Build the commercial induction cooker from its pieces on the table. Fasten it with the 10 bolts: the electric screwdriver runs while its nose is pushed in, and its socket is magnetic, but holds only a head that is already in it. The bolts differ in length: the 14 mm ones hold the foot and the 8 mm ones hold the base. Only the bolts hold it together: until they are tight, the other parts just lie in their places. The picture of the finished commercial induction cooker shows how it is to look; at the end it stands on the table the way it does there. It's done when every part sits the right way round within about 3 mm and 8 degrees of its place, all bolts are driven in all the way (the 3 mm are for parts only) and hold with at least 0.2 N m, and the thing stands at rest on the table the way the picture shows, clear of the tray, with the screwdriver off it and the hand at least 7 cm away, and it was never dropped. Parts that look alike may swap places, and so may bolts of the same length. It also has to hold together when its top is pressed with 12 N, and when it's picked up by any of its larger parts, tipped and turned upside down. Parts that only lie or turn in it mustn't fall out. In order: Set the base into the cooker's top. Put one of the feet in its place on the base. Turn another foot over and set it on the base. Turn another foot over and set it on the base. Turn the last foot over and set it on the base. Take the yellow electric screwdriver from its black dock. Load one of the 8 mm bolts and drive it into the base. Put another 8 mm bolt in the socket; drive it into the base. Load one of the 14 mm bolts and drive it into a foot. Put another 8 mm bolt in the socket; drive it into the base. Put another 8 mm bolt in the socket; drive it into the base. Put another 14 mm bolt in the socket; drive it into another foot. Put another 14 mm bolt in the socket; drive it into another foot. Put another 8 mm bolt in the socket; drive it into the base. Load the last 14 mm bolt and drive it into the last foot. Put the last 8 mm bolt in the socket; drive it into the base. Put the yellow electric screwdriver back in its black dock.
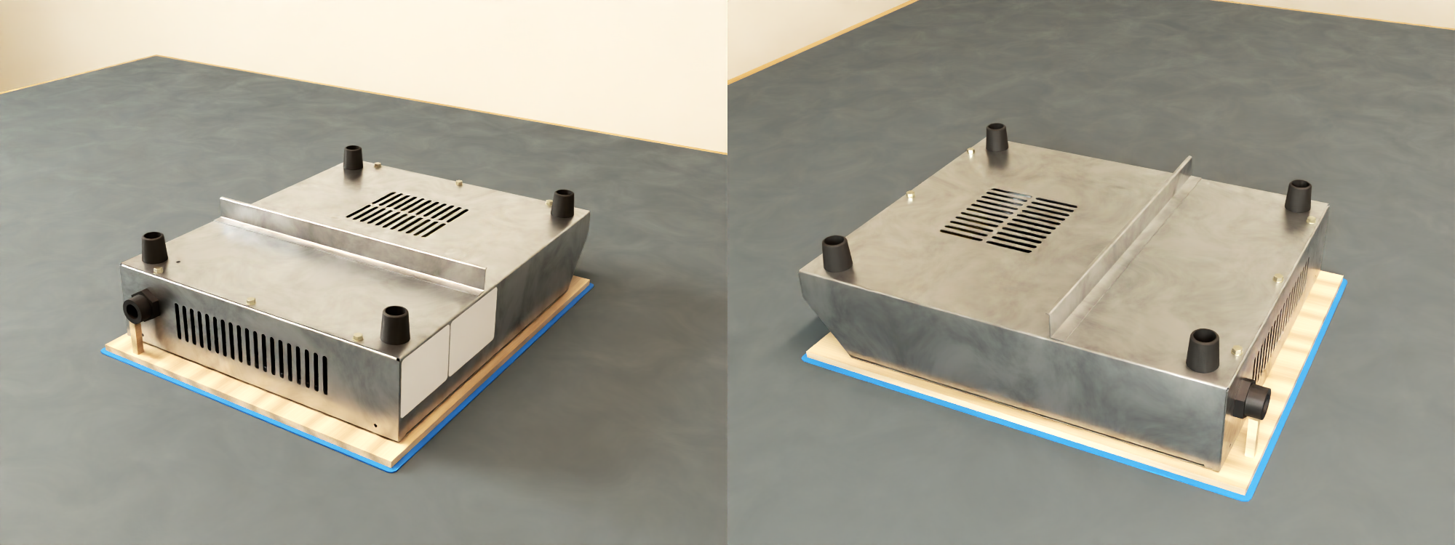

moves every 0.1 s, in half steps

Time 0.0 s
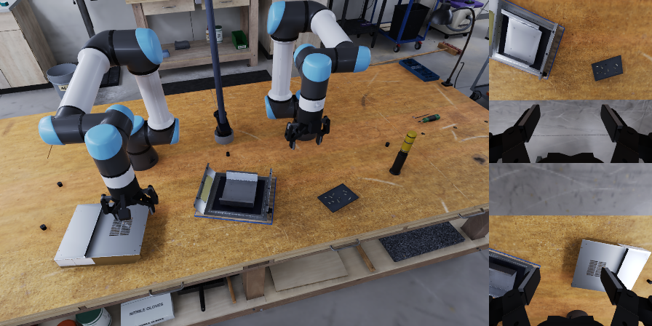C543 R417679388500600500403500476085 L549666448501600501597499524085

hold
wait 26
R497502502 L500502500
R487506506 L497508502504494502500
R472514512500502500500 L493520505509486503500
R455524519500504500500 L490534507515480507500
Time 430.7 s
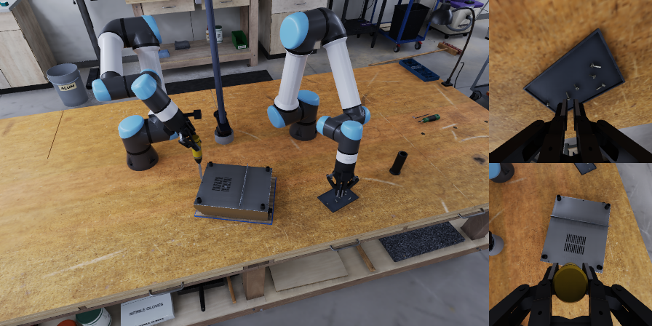C543 R452681471548588503505500400036 L594738457497597477599499484009

L501500504504556499500
L500498503504556499500
L500498503504556499500
L501498504505556497500
L501498504505556497500
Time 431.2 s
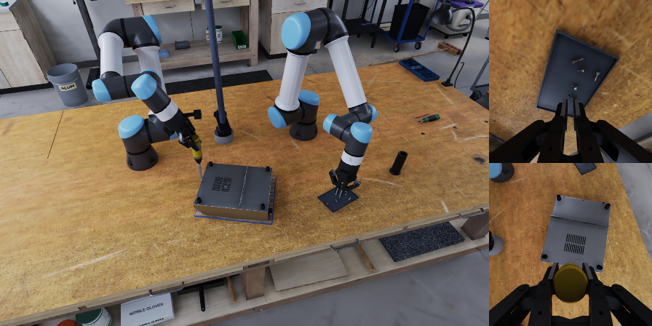C543 R452681471548588503505500400036 L594738458488598486577500436009

L500498503503556498500
L501500502502556496500
L501500504502556496500
L501498504502556496500
L501498504502554496500
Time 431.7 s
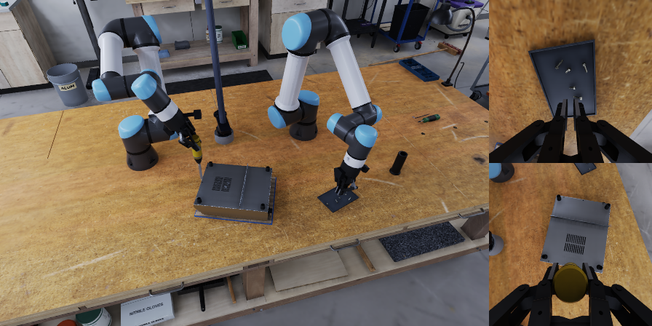C543 R452681471548588503505500400036 L594737459486599496532500405009

L502500503501554494500
L502500503501556494500
L501500504501558494500
L501498502499556496500
L501498502499556496500
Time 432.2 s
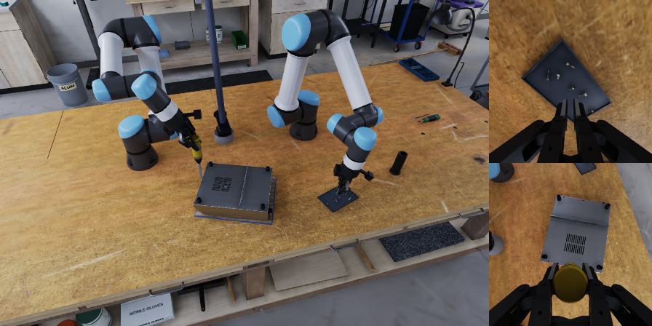C543 R452681471548588503505500400036 L595737460490599503480501402009

L502498503499554496500
L501498504498554497500
L500498503498556497500
L501500502498554497500
L501504502498550497500
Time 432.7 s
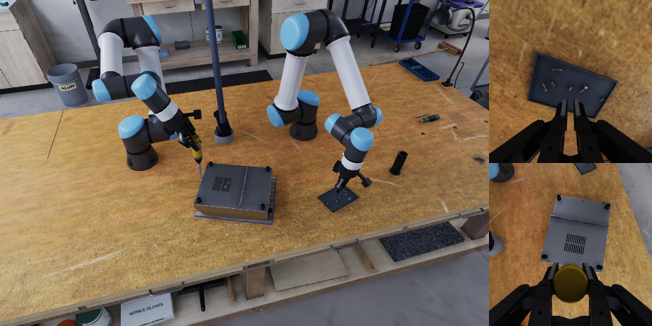C543 R452681471548588503505500400036 L595737461495600505433501426009

L501508502498540497500
L500512503499526498500
L501512502499514498500
L500508500
L500504500500502500500
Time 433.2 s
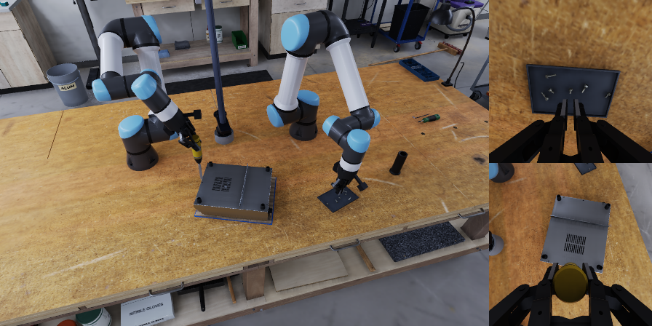C543 R452681471548588503505500400036 L595739461498600505418501443009

L500502500
hold
hold
hold
hold
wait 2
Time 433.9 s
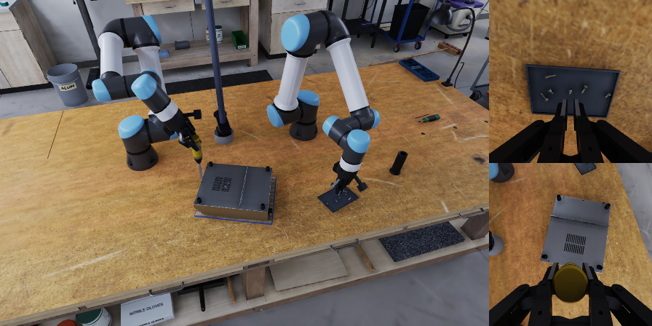C543 R452681471548588503505500400036 L595739461497600505418501443009

hold
hold
hold
hold
hold
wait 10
